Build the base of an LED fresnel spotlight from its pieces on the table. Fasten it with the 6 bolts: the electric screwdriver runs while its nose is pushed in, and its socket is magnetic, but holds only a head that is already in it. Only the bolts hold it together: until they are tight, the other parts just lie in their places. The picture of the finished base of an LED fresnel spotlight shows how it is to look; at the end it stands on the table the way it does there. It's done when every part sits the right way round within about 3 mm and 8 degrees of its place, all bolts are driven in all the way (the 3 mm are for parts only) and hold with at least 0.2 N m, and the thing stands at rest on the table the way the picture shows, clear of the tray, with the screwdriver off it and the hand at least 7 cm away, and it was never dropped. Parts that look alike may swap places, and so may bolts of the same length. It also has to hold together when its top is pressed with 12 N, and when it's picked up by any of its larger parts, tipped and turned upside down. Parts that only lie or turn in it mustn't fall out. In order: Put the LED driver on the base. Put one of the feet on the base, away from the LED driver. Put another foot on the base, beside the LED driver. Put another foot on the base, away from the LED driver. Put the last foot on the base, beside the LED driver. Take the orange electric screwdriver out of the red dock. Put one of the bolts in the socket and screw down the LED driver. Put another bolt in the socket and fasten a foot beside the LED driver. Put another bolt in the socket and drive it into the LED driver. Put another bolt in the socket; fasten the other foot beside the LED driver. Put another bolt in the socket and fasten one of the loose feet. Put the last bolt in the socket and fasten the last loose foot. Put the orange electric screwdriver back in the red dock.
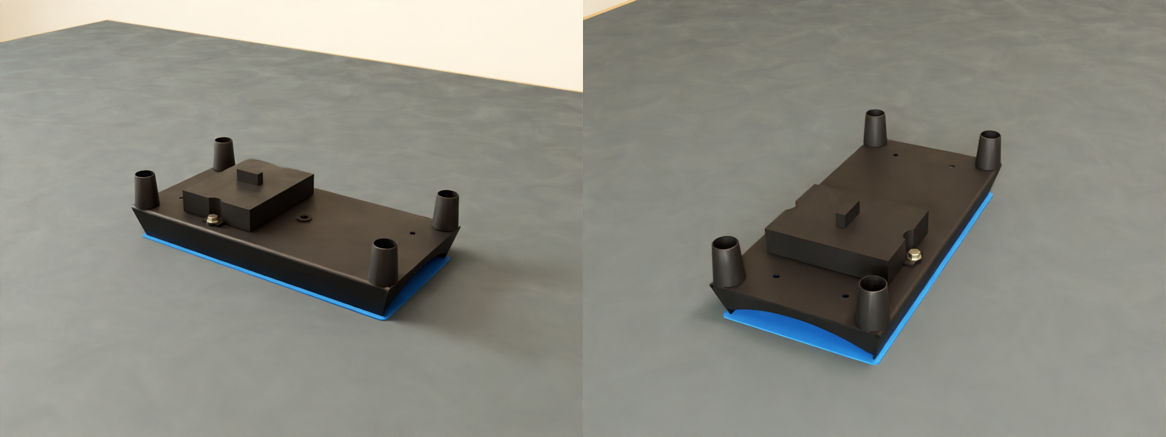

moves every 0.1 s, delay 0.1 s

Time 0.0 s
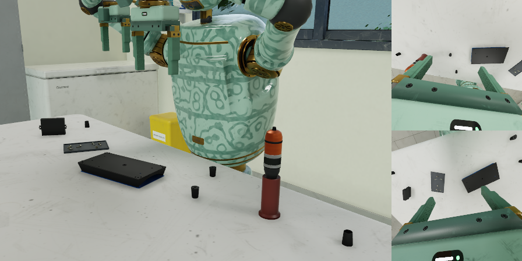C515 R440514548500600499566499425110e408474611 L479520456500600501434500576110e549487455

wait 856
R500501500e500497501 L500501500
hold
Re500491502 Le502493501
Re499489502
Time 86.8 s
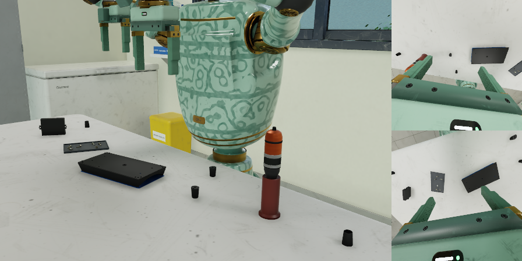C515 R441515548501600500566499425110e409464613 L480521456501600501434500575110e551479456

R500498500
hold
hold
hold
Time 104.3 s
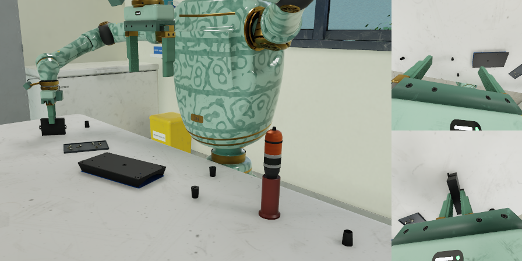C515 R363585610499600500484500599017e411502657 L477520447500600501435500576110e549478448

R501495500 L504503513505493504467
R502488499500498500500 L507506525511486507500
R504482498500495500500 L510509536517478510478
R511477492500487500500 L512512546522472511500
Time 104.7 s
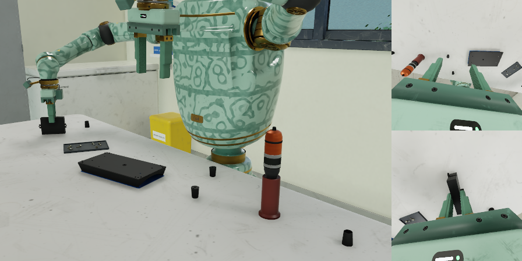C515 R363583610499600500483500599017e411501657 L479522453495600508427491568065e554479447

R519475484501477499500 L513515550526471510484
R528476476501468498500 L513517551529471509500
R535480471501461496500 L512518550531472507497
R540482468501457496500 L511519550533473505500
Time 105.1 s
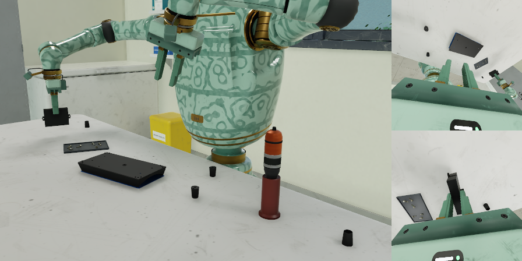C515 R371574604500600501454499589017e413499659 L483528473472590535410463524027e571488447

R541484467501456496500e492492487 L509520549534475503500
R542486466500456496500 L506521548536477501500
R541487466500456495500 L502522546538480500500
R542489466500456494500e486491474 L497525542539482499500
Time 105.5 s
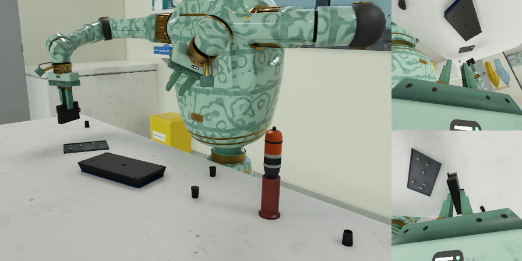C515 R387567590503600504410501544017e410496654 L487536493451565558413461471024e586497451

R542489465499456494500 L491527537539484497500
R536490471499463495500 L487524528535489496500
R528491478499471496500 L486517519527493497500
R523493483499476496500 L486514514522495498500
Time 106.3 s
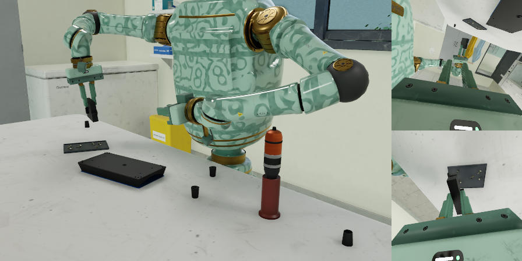C515 R414560568509599508415512449017e401491633 L477553513436510576425514435024e580527455

R542490466497458492500 L486503508508499499500
R543491466496457492500 L494500505
R543491465496457492500
R542491465496458492500
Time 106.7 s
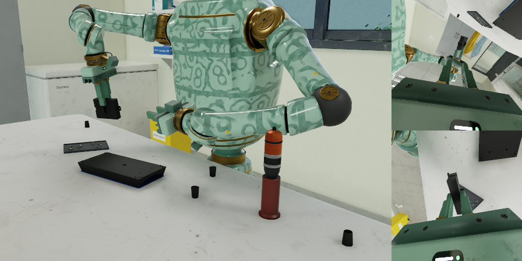C515 R431556553513599512462516409017e399487613 L470555517435500576427526437024e576539460

R542491464495458491500
R542492464495458491500
R542493465494458491500
R539494467495463491500
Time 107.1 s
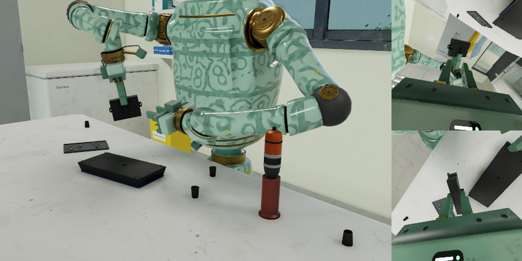C515 R449552538516598515524511404017e403485590 L470555517434500576427526437024e576539460

R533495470496471492500
R523497476497482495500
R514499485498491498500 L500500501
R507499493
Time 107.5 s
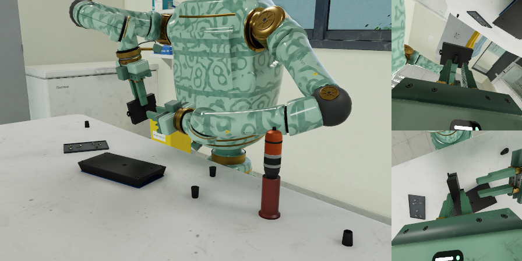C515 R463551526519597518564502423017e411485574 L470555517434500575427526437024e576539460

R502499498
hold
hold
hold
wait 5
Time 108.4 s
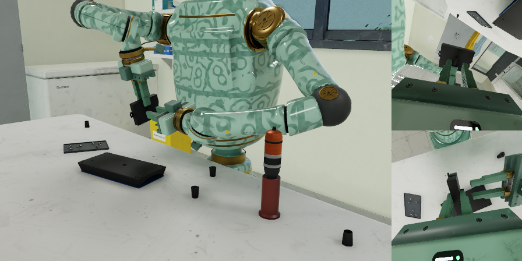C515 R465551524519597517566501425017e412485572 L470555517434500575427526437024e576539460

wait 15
L499499503500500501500e500505504
L497499506499500501500
L494499508e495508504
L493499509
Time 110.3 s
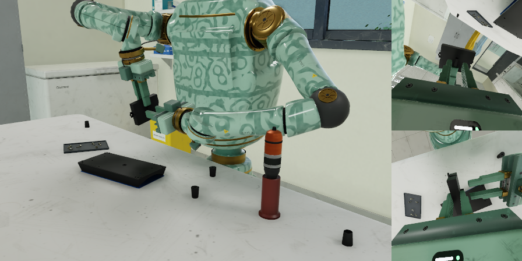C515 R465551524519597517566501425017e412485572 L469555518434500575427524436024e575541461

L493499509
L495499507e495507503
L497499505
L499500503
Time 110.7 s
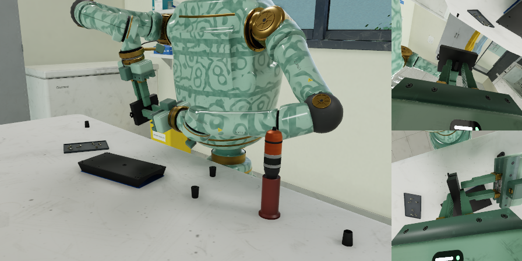C515 R465551524519597517566501425017e412485572 L467555522435500576427524436024e573544462

hold
hold
L500499500500500501476
hold
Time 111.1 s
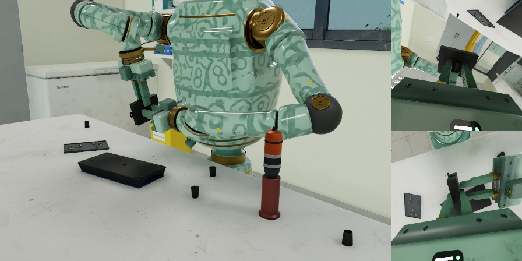C515 R465551524519597517566501425017e412485572 L466555522434500576427524436019e572545462

hold
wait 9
R501500500500500499519
hold
hold
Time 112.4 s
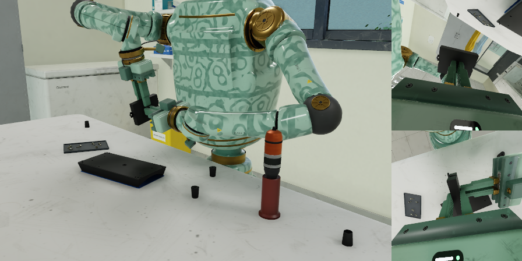C515 R465551524519597517566501425029e412485572 L466555522435500576427524436005e572545462

hold
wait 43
R500498501 L501500501e502502503
R499495500 L501502501
R498492499 L502504502e503506506
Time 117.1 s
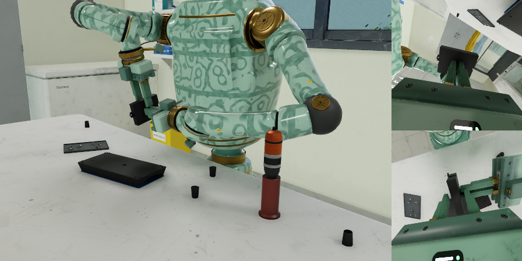C515 R465550524520597517566500425036e412485572 L466555522434500576427524436005e573545463

R498487498 L502506501
R498483497 L502506501e503507506
R498484497
R498488498 Le502504504
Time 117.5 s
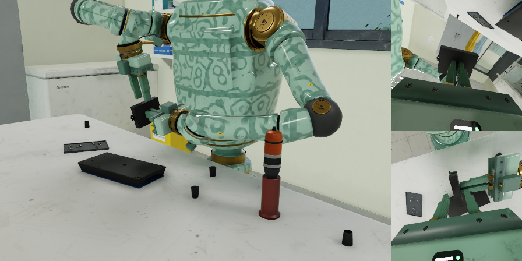C515 R464545523520597517566500425036e413482572 L467557522435500576427524436005e574548465

hold
R500498500
hold
hold
hold
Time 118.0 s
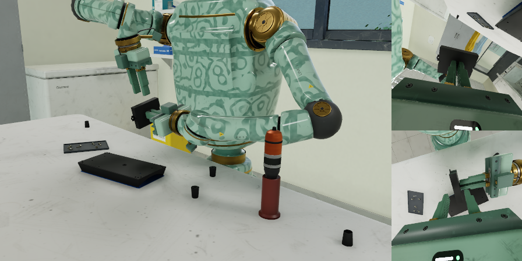C515 R463542522519597517566500425036e413480573 L467557522435500576427524436005e574548466

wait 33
R501499502500503499500
R503499504500507497500e492512507
R503498506500511494500e488522512
R502498507500515493500e485529517
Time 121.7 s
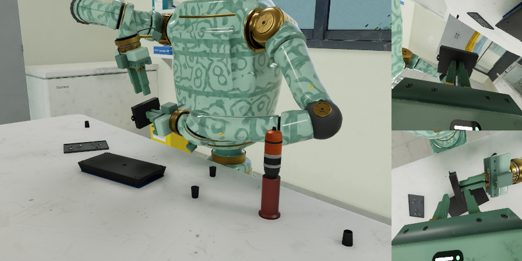C515 R464542523524596516560498420036e412482574 L467557522435500576427524436005e574549466

R499497508500520492500e484535522
R495499510501524491500e483542527
R489499512503529490500e485545534
R483501515505533490500e488547540
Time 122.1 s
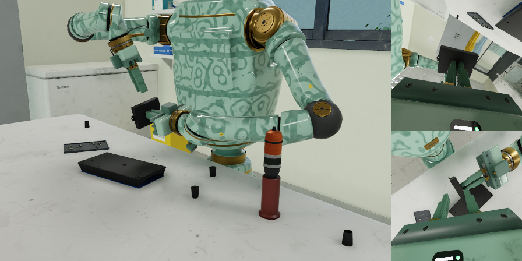C515 R462541527539592506532493406036e405497583 L467557522435500576427524436005e574548466

R477503520507537491500e492547547
R471507524509540492500e497546553 L500500501
R466510528511543494500e502541557
R463514533513544496500e506534559 L500500501500500500500
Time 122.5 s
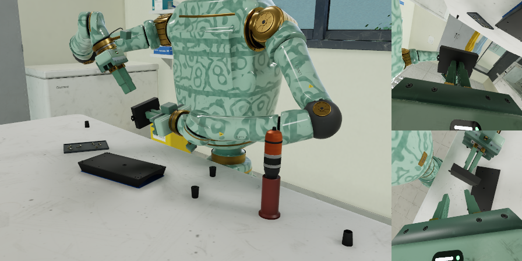C515 R451543535550586490476503403036e402516603 L467557522434500576427524436005e574548466

R462516539515545498500e510526560
R463515542516544499500e513517558
R466514545516542501500e514509555
R469513545516539503500e514501550
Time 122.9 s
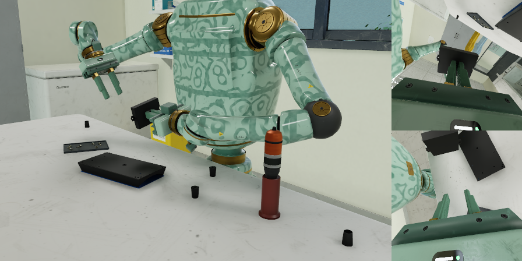C515 R435549552542588477422522441036e406528629 L467557523435500576427524436005e574548466

R472510544516536504500e514495544
R477507540514531505500e513491536
R482504536513527506500
R486502529510521506500e508489522
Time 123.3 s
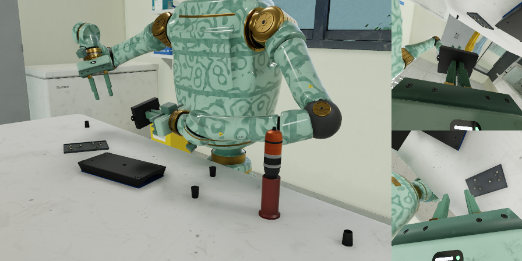C515 R424554571525594479403524493036e412527648 L467557523435500576427524436005e574548466

R489501522508515505500
R494500515505510503500
R497499508503505501500
hold
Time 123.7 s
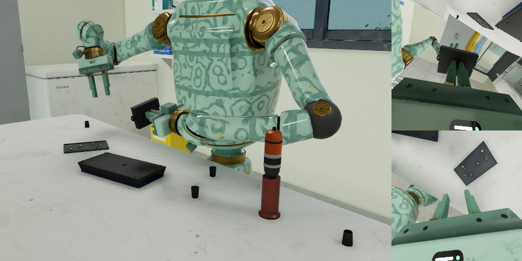C515 R420554579516597484403518516036e415522656 L467557522435500576427524436005e574548466

hold
hold
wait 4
R500500500500501500500
R497502500500505500500e502506500
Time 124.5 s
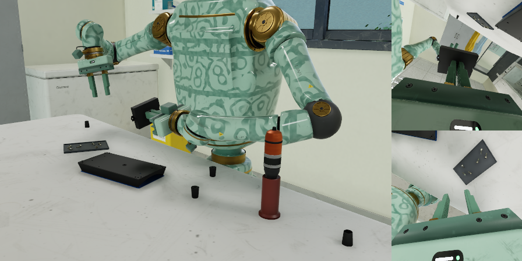C515 R420554579516598485403518516036e415522656 L467557523435500576427524436005e574548466

R493504500500510499500
R489507501500515498500
R485510503500520497500e509510506
R481514506501525496500
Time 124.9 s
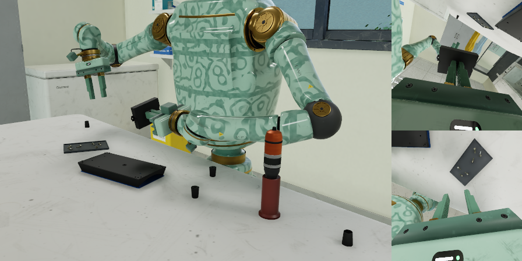C515 R416556579515597482408520532036e417524657 L467557522435500576427524436005e574549466

R477518511502530496500e515514510
R474521517503534496500
R472524525504537496500
R470526533505540496500
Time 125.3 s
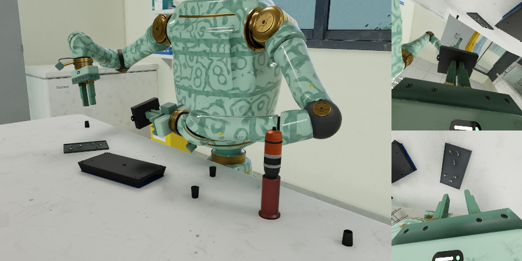C515 R406564585513597478433525570036e423530661 L467557522434500576427524436005e574548466

R471527541506541496500
R473527549508542496500e525505519
R476526555510541497500
R480523559511539499500e524497519
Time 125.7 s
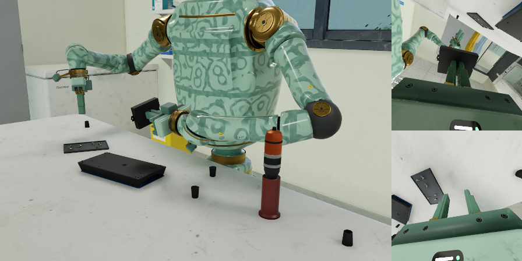C515 R394576604507598481488520597036e434534669 L467557523435500576427524436005e574549466

R484519562511536500500e523493519
R488515560510532500500e521492517
R492511554509527501500e518492514
R495507545509522501500
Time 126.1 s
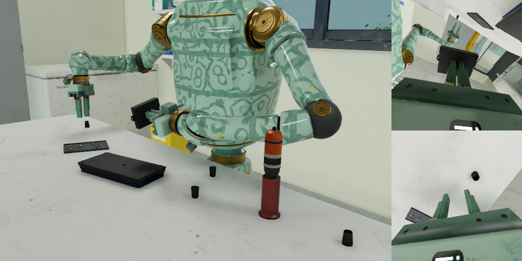C515 R388584630501600492537507592036e444532677 L467557523434500576427524436005e574548466

R497504535507516501500e509493508
R498501522504510501500
R499500510502504501500
hold
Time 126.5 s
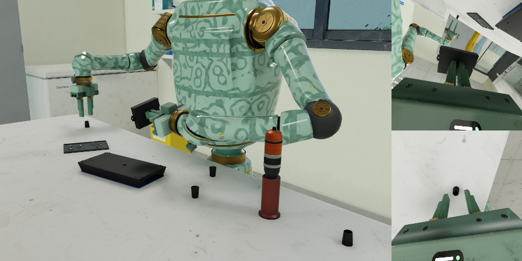C515 R387585643499600500556501583036e449530680 L467557523435500576427524436005e574549466

hold
hold
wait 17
L501497500
L501493500
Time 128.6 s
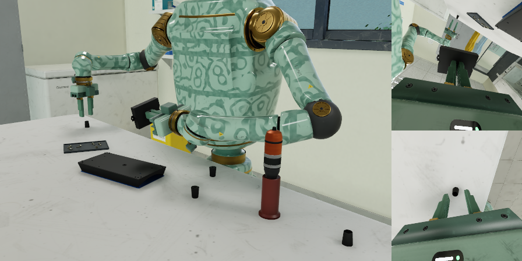C515 R387585643499600500556500583036e449530680 L467557523434500576427524436005e574549466

L500486500
L499477501
L499471501
L500468501
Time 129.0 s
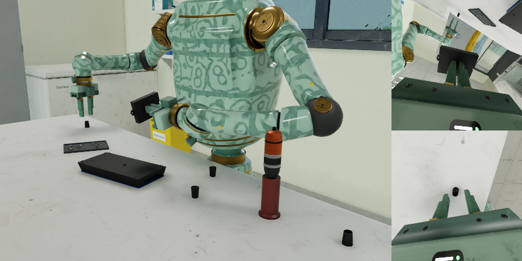C515 R387585643499600500556500583036e449530680 L467552523434500576427524436005e574546464

L501467500
L501466500
L500467500497500502500
L499469500491501504500
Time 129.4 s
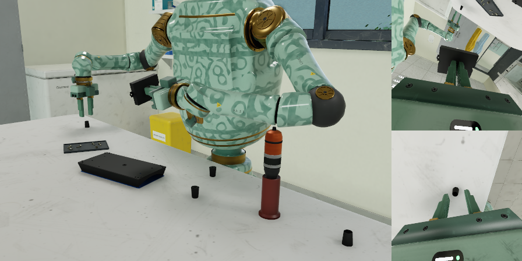C515 R387585643499600500556500583036e449530680 L467538523434501575427524436005e572539458

L495473500482502507500
L488478500471504512500
L481488500463506516500
L475501499460509517500
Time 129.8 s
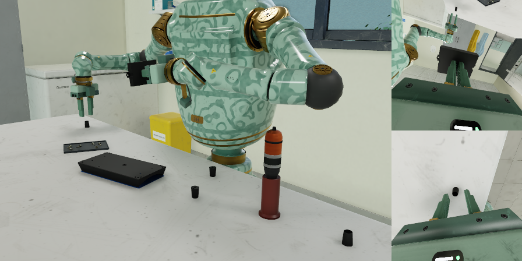C515 R387585643499600500556500583036e449530680 L464527523436513576424499436005e565526451

L473511499459512516500
L473518498459515515500
L476522498460518515500
L478525498462521514500
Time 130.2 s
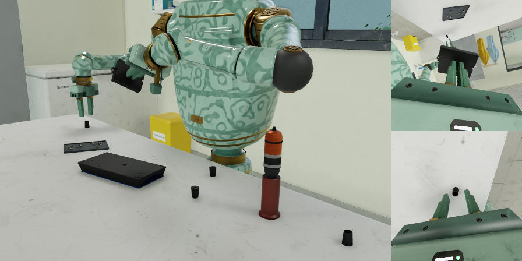C515 R387585643499600500556500583036e449530680 L453530523442542570421448467005e547517448

L479527497462523512500
L481528497464525511500
L483528497465528510500
L484529497467531508500
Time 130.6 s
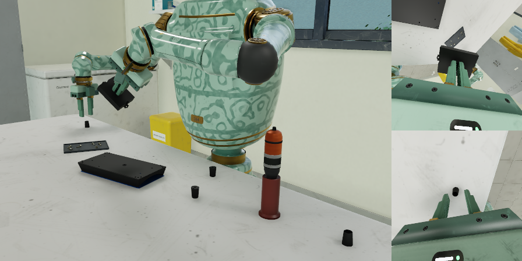C515 R387585643499600500556500583036e449530680 L444542522454568557433431528005e530514451

L485530496468533506500
L486531497470534504500
L487530497472535502500
L489531496473538500500
